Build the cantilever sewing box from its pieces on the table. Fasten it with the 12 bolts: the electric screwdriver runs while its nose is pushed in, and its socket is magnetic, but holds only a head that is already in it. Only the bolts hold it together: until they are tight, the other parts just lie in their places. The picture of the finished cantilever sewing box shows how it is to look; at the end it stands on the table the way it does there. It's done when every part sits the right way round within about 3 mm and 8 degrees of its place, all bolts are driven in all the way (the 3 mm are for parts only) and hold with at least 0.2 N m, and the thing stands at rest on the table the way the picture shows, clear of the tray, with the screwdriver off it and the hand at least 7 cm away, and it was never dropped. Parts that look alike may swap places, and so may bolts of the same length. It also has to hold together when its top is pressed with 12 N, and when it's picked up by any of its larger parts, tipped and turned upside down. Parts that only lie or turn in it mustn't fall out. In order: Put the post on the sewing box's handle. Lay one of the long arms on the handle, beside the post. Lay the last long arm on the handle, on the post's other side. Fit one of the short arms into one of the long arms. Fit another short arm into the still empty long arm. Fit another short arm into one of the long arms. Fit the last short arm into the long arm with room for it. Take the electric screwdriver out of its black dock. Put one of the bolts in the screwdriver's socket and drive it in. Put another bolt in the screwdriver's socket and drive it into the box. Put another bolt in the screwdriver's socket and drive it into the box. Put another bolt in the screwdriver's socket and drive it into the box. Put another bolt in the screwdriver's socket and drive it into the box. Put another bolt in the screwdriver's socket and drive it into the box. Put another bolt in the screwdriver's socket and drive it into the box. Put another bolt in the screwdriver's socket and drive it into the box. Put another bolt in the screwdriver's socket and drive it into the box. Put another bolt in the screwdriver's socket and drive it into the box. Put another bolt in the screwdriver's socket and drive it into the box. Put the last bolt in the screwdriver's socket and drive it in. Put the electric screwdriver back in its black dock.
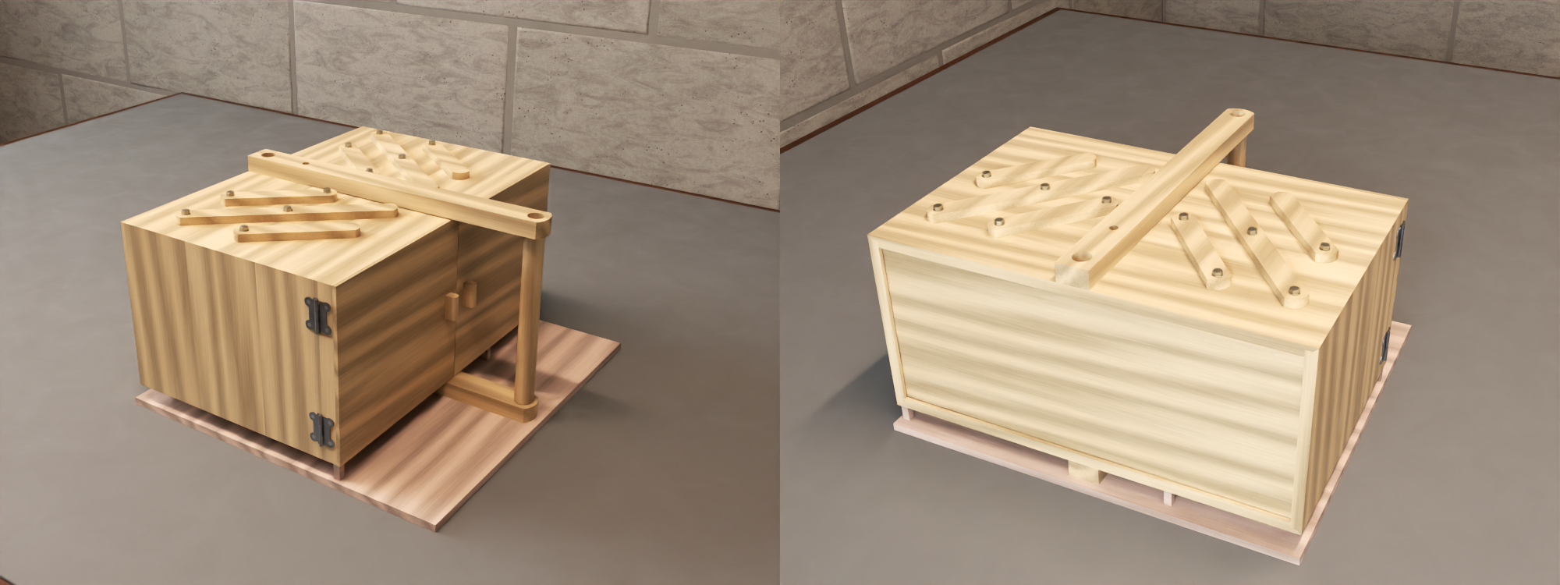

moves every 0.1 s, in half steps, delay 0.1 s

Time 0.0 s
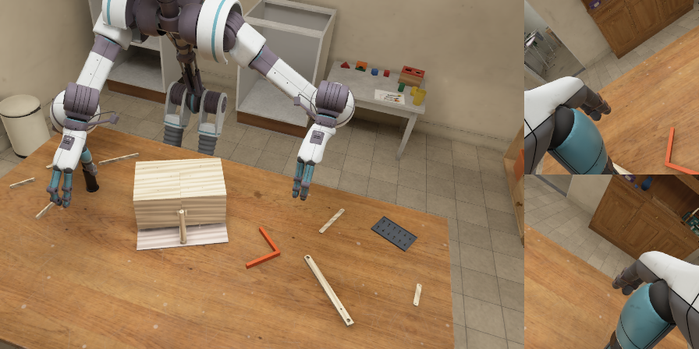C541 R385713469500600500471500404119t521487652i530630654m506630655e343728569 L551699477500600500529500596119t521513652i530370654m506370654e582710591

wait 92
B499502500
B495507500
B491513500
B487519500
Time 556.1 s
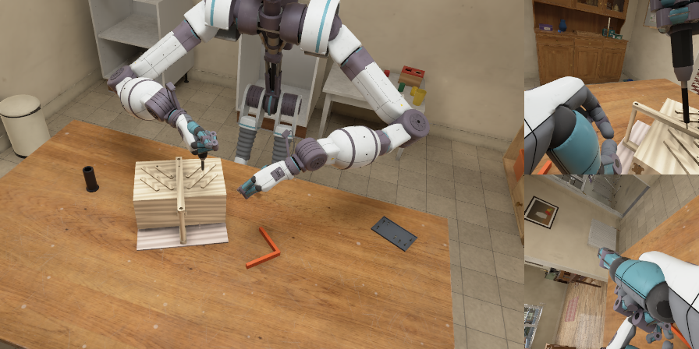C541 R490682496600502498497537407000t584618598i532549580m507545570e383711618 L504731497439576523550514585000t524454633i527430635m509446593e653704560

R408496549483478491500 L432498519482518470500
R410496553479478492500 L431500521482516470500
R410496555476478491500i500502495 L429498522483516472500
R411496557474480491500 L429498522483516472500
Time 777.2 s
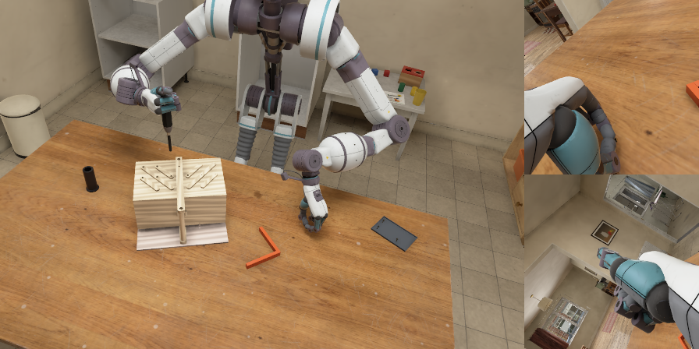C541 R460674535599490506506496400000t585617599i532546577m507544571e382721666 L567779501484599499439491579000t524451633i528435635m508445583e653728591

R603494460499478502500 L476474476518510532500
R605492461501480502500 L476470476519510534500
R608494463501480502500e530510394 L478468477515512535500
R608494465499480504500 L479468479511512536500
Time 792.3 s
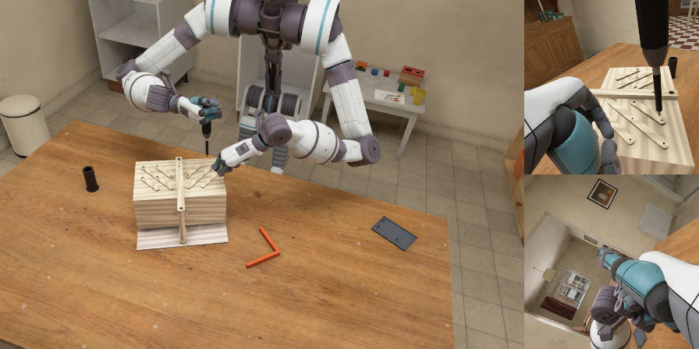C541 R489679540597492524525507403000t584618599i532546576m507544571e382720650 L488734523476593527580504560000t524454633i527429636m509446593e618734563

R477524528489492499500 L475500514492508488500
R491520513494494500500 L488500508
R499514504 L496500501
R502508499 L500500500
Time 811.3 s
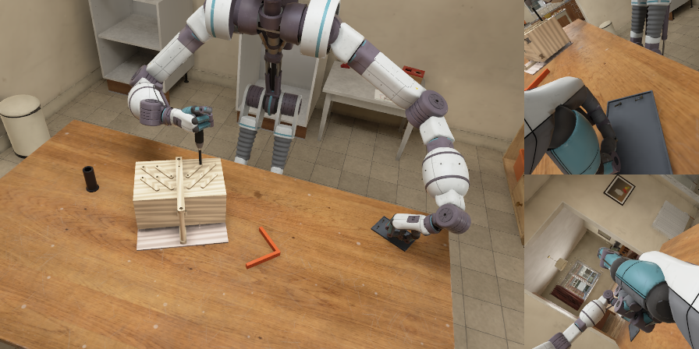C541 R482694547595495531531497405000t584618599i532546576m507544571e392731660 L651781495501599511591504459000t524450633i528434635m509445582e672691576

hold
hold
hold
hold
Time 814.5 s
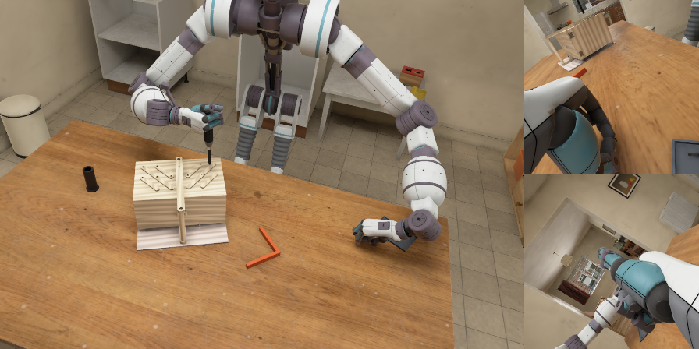C541 R493686541592493538538497407000t584618599i532546576m507544571e395733645 L616782490486597520597518484000t524450633i528434635m509445582e665703574

R592478447499486502500 L404486488514474517500
R592480447499484502500 L406484487516472518500e479528500
R592478447499484502500 L410480488516472518500
R594478444499486502500 L413474489519474519500
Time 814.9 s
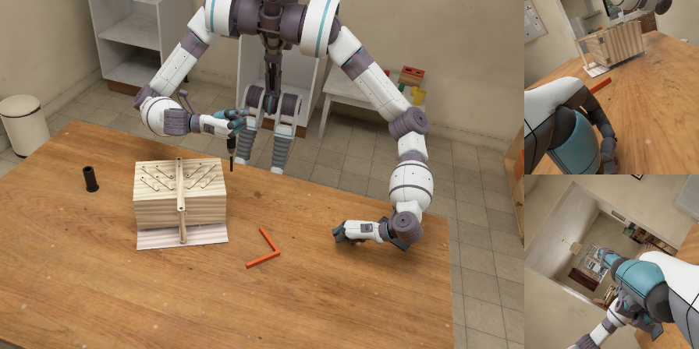C541 R511682530587492549548497413000t584618599i532546576m507544571e405734621 L596779487472592526596528504000t524450633i528434635m509445582e660709574

R596480443499486502500 L417472494519474521500
R596478443499486502500 L421468495519474521500
R594476444499486502500e568472400 L427466495521474521500
R594476446499486502500 L433466493523474520500
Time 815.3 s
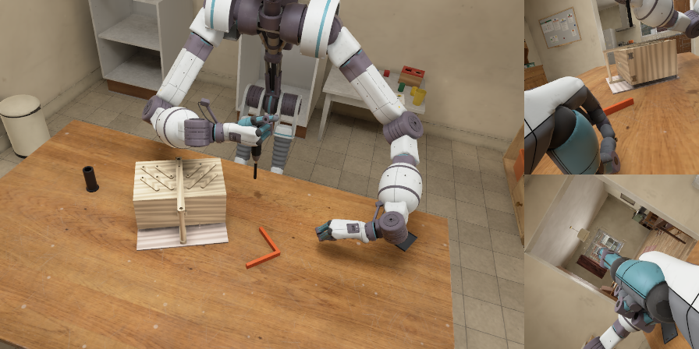C541 R531678519581492559559497419000t584618599i532546576m507544571e420732599 L577773486455584531589538526000t524450633i528434635m509445582e656714575

R594478446499486502500 L439466492523476520500e489520512
R595476448499486502500 L447464491523476520500
R594476450499486502500 L452464494524478522500
R588482454499488502500 L460464498524478522500
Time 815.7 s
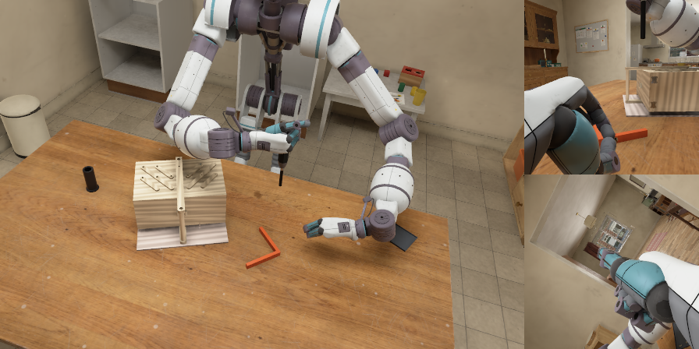C541 R550673508573492568568497427000t584618599i532546576m507544571e437725580 L564765484439571535577543547000t524450633i528434635m509445582e654718577

R579488459499488502500e574458440 L464462498524478522500
R563494466499490502500 L472460496524480524500
R545500476498494501500e531464465 L474464497526482523500
R524510484e504474480 L478466496526482523500
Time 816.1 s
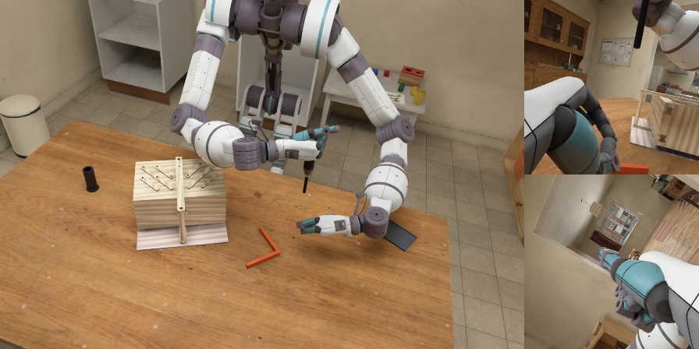C541 R566670500566492575575498434000t584618599i532546576m507544571e453717567 L556756483424554536562544565000t524450633i528434635m509445582e652723581

R508508491 L482466497526482523500e499514525
R499506498499502502500e491494497 L485468498526482523500
L489466499526484523500e487528533
L494466500524484524500e475542541
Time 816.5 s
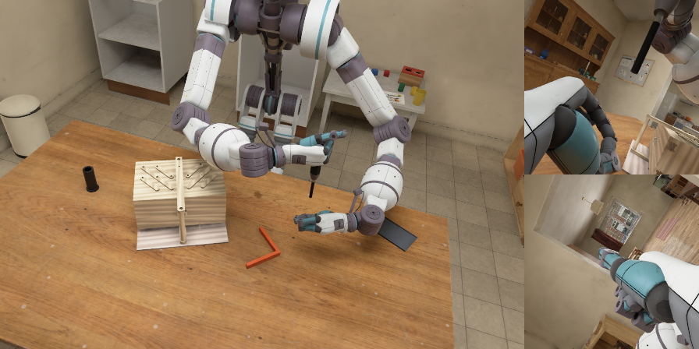C541 R569672497565492575575497434000t584618599i532546576m507544571e454714564 L551749482412534534546539579000t524450633i528434635m509445582e652726586

L500472500524486524500e468548545
L504474499527486525500e470546545
L506474498527486525500
L509476501525486526500e474534546
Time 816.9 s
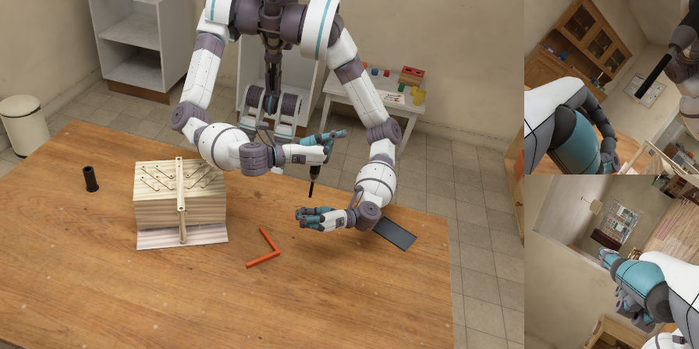C541 R569672498566493575575498434000t584618599i532546576m507544571e454714564 L551741481405513529532530590000t524450633i528434635m509445582e647734594

L513476502525488526500e465540548
L516484505525488528500e458544553
L518486505525488528500e459540550
L520482502525490526500e468530545
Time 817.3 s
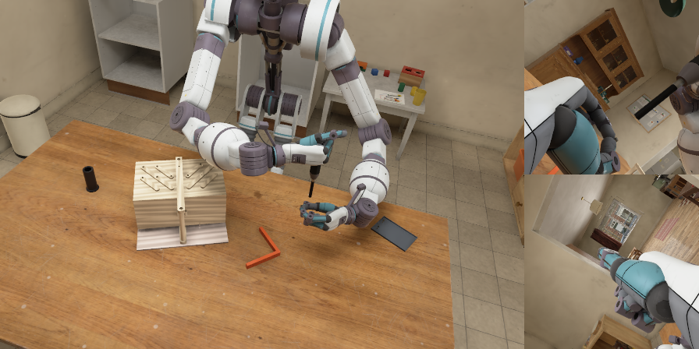C541 R569672498566493575575498434000t584618599i532546576m507544571e453714564 L553736481403490521519518597000t524450633i528434635m509445582e641741604

L518480503522492523500e472524540
L512482505516494518500e476520532
L506484505510496512500e479516525
L502484501504498507500
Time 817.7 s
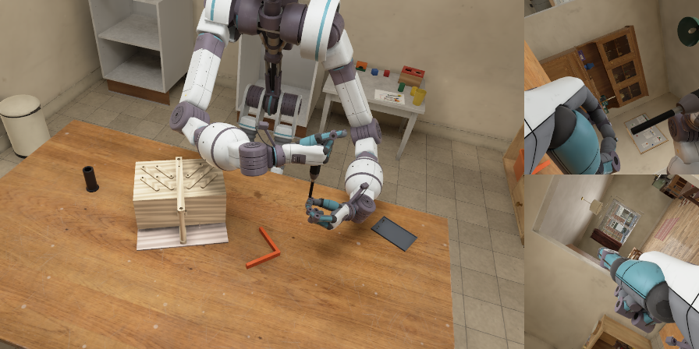C541 R569672497566493575575498434000t584618599i532546576m507544571e453714564 L557731482405473512511505599000t524450633i528434635m509445582e635746612

L501490502503498503500
L500496500
R502500499
L500498500
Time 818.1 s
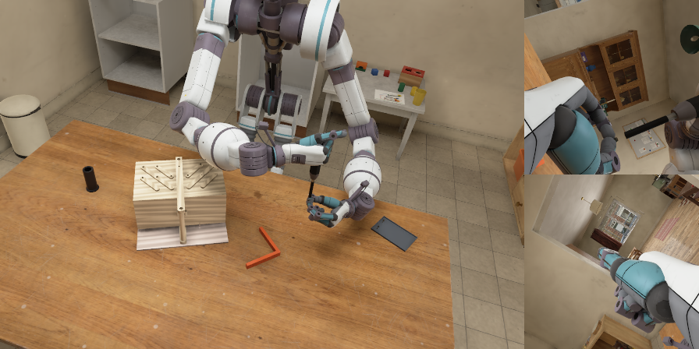C541 R569672497566493575575498434000t584618599i532546576m507544571e454714564 L557729482405469510510502600000t524450633i528434635m509445582e634747614

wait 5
Lt501497498
hold
R498504501
R494514502497500503500
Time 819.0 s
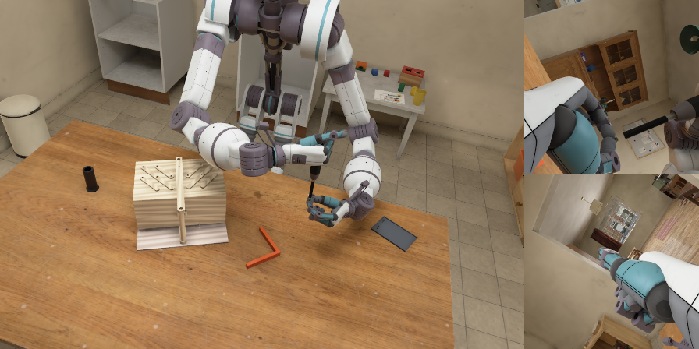C541 R569672497566493575575498434000t584618599i532546576m507544571e454714564 L557729482405469510510503600000t524450633i528434635m509445582e634747614

R494518502
R498512501
R502506499
R502502501
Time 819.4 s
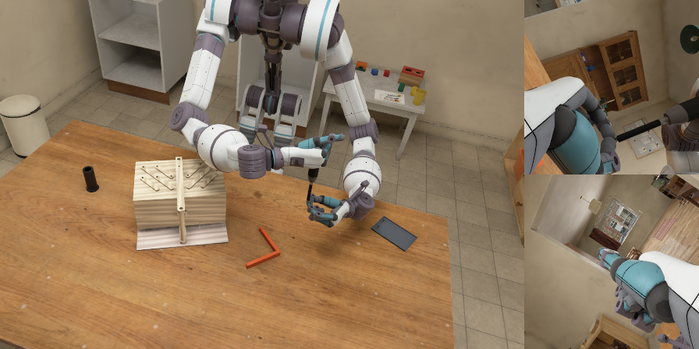C541 R569675497566494575575498434000t584618599i532546576m507544571e453715565 L557729482405469510510503600000t524450633i528434635m509445582e634747614

R502502501
R503500503
R505500503
R506498505
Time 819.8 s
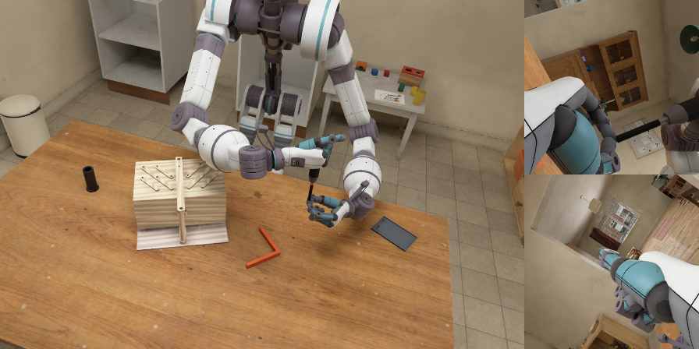C541 R569675498566494575575498434000t584618599i532546576m507544571e454715565 L557729482405469510510503600000t524450633i528434635m509445582e634747614

R505498503
hold
hold
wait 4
L501498502503500495500
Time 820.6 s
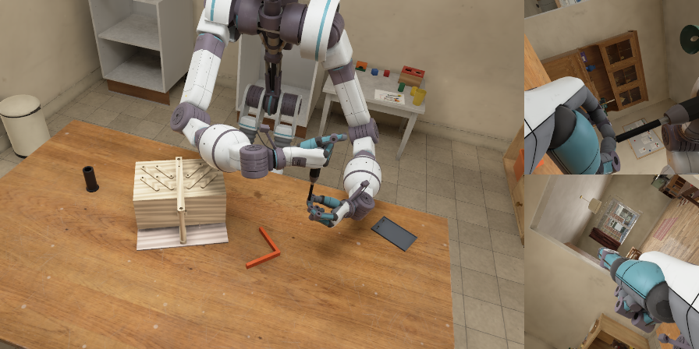C541 R570675498566494575575498434000t584618599i532546576m507544571e454715565 L557729482405469510510503600000t524450633i528434635m509445582e634747614

R500502500 L502498501509500487500
L505496503513500479500
R500502500 L505496503514500477500
R501500498500508500500 L503496503511500480500
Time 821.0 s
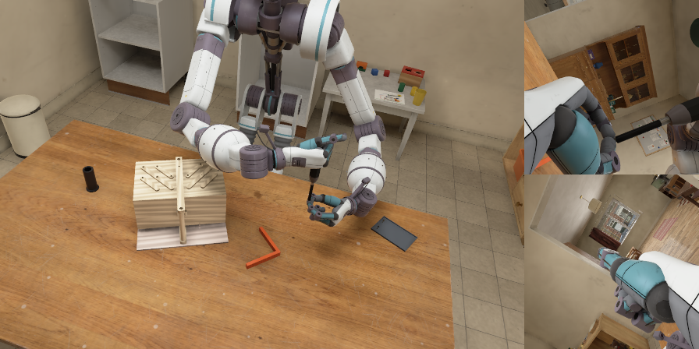C541 R570676498566494575575498434000t584618599i532546576m507544571e454715565 L558729482403476509510497599000t524450633i528434635m509445582e642742613

R506500492500524500500e474518518 L502498501507500483500
R511500488500536500500 L501498502505500488500
R514496490498540501500
R513498488498542501500
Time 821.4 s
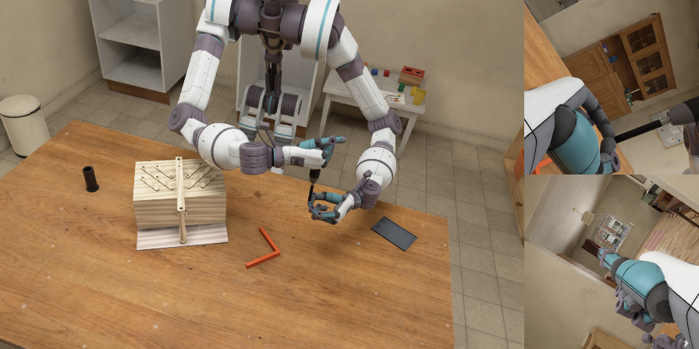C541 R572676496575494565565498424000t584618599i532546576m507544571e450718568 L558729482401488508509489599000t524450633i528434635m509445582e653733611

R512498486499542498500e458512526
R509498489499534498500 Lm500499498
hold
R502498499500506500500 Lm500499497
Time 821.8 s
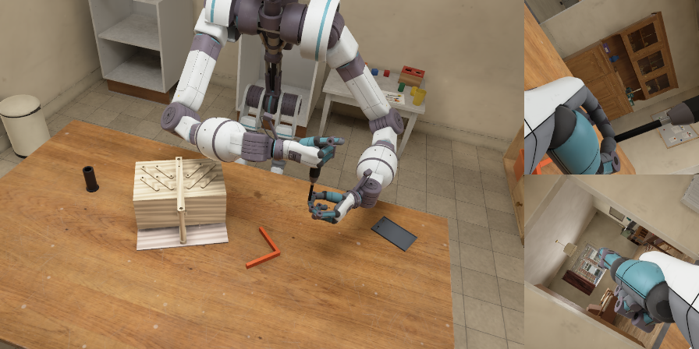C541 R575675492590494543543498410000t584618599i532546576m507544571e443720573 L558729482401488507509489599000t524450633i528434635m509445582e654733611

hold
hold
L500500500
hold
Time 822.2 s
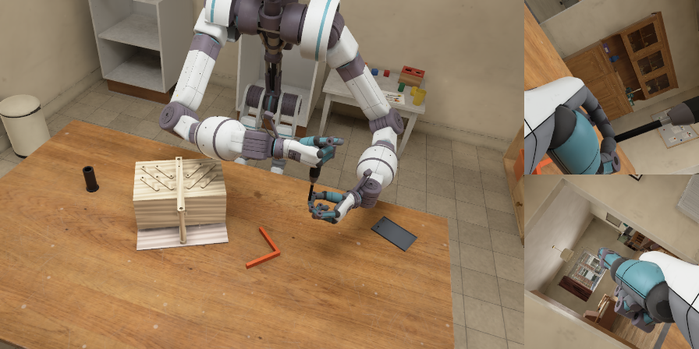C541 R575675492591494541541498409000t584618599i532546576m507544571e442720573 L558729482401488507509489599000t524450633i528434635m509444579e654733611

R503500497499510502500
R507500489501526502500 L499500498502500499500
R509500487501534502500
R507498489498530501500
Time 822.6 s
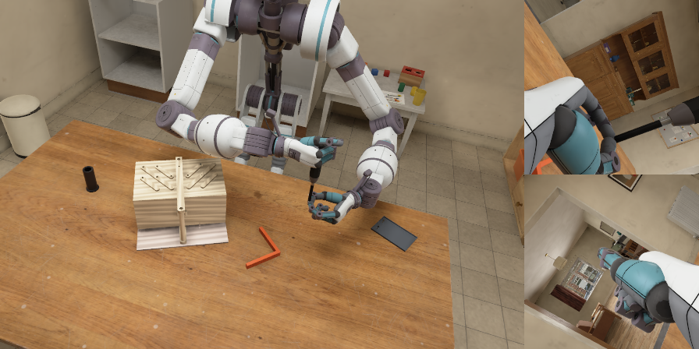C541 R576676490595494530530499405000t584618599i532546576m507544571e439719573 L558729482401488507509489599000t524450633i528434635m509444579e654732611

R506498492498526501500e485494500
R506500492500526500500
R507500488500528500500 L500500500
R505498484500532500500 L500498500t501496498
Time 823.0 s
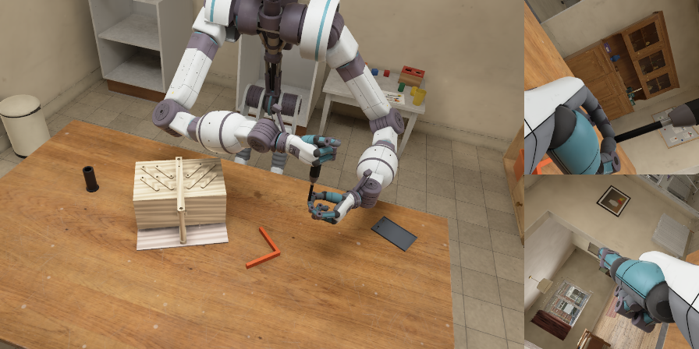C541 R578676487599494512512498401000t584618599i532546576m507544571e436718573 L558729482401488507509488599000t524450633i528434635m509444579e654732611

R503498482500538500500
R500500481500542500500e644598581 L500500500
R500500479500544500500e632572570
R497500478500544500500e616550558
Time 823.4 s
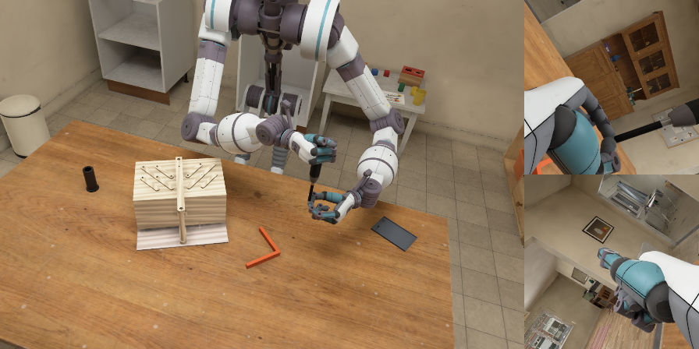C541 R578676483599494487487497401000t584618599i532546576m507544571e459738587 L558729482401488507509489599000t524450633i528434635m509444579e654732611

R497500478502544499500e608538553
R498500480502542499500e602526546
R502500493500520500500e520502504 L500498500501500498500
R504500507500490500500e412468452 Lt501497498
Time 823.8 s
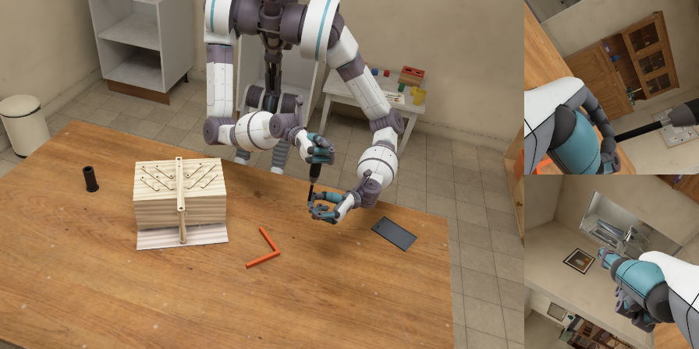C541 R577675477592493461461498408000t584618599i532546576m507544571e479746597 L558729482401488507509488599000t524450633i528434635m509444579e654732610

R498502507501480502500e383456438 L498500501501500496500
R491504499e424466458 L494500500503500495500
R498500499 L499500502503500495500t501496498
R504496501501498502500 L505496503503500495500
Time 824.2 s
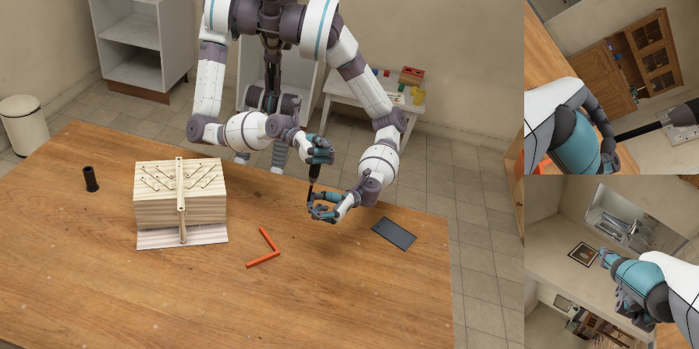C541 R577676479595494469469497405000t584618599i532546576m507544571e464740589 L557729482401491507508486599000t524450633i528434635m509444579e657730610

R507490502500498500500
R502484499
R498480499e493488485
R500472500e487480477
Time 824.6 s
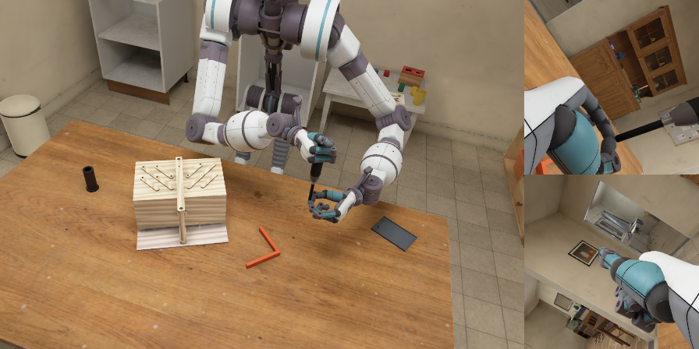C541 R578674479595493470470498405000t584618599i532546576m507544571e463739587 L558729482401493507508486599000t525450633i528434635m509444579e659727609

R502478501501500502500 Lt500497498m500500501
Lt500498499m500501502
Lt500497498i500503499
L500500500m500500499
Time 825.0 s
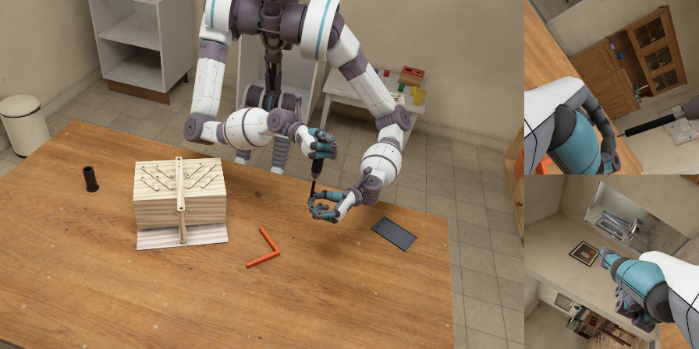C541 R578671479595493470470498405000t584618599i532546576m507544571e462737585 L558729482400493507508486599000t525450633i528435634m509445580e659727609

hold
hold
hold
R500498500
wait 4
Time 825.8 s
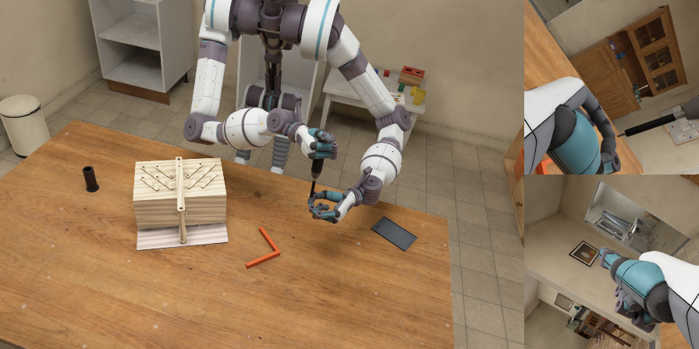C541 R578671479595493470470498405000t584618599i532546576m507544571e462737585 L558729482400493507508486599000t524450633i528436634m509444579e659727609

hold
hold
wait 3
R498498501 L498500501499500498500
R496496501503500503500 L493500504497502497500t500499499i500499500m500501504
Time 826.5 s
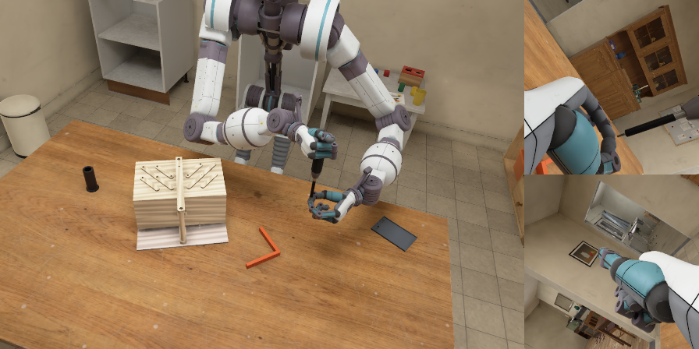C541 R578671479595493470470498405000t584618599i532546576m507544571e462737585 L558729482400493507508486599000t524450633i528436634m509444579e659727609

R488492502505502503500 L483500507494506494500t500502500i500496501m500500507
R471490502509502501500e475492495 L468500512490510486500t500504500i499494501m500502509
R453492504515504500500e460490498 L457498515488514481500i499495501m500500508
R429496507520504502500 L448498520485516477500m500500507e521466458
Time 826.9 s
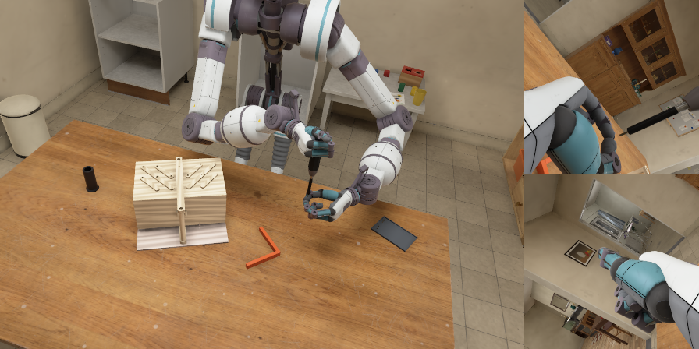C541 R574670479595495468469502405000t584618599i532546576m507544571e460736584 L554730484401501512512490599000t524452633i528432635m509446587e660726607

R414502512526502503500 L442500524482518474500m500500503
R405506517528498502500e406480506 L439500525481520472500m500500503
R402506522527492500500 L440496523479520473500
R402510528523488501500e377464517 L440498523479520473500
